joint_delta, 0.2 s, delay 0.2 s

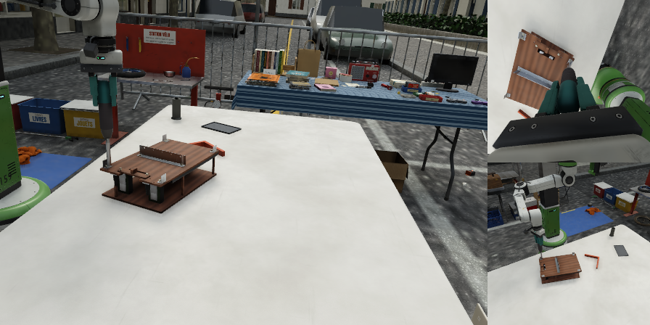R joints 106 82 -99 97 -99 81 60, 595 -382 1020, 2 -1 -100, -93 -37 -1, 32. Torso joints 548. Base. Camera 1051 -1332 1266, -9 93 -36, 99 13 7

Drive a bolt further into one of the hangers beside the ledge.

R494500498496499503508468
